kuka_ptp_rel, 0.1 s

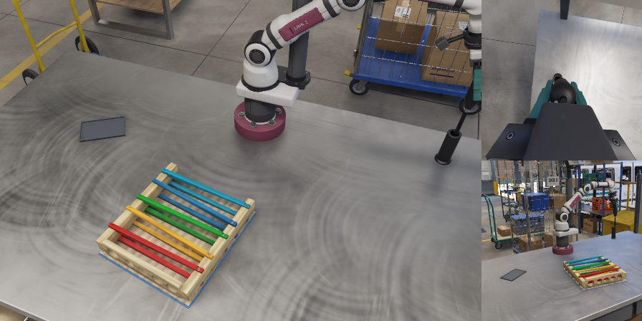R joints -93 43 49 -24 83 -23, -28 582 1032, -1 29 -96, 100 4 1, 35. Camera 1027 354 1741, -63 -26 -73, -36 93 -2

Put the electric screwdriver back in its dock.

PTP_REL {A1 -0.43, A2 -0.16, A3 2.85, A4 0.96, A5 -3.36, A6 1.56}
GRIP(0.0)
